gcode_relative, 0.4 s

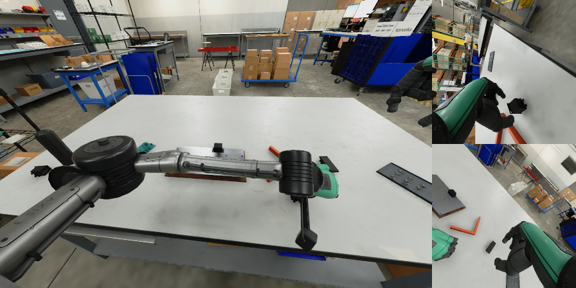R 497 -333 289, 0 0 -100, 97 26 0, 24, tips 15 20 124, 15 74 125, 7 44 74, -10 40 66, -21 40 59. L 462 -202 64, 53 0 -85, -1 100 0, 27, tips 15 -18 125, 15 -76 126, 6 -43 74, -10 -40 66, -21 -39 60. Base. Head 6 25. Camera 206 10 431, 76 10 -64, 11 -99 -3

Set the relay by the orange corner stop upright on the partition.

T2 G91 G1 X-4.3 Y0.6 Z0.9 A0.1 B-16.0 C-0.4 S26.9
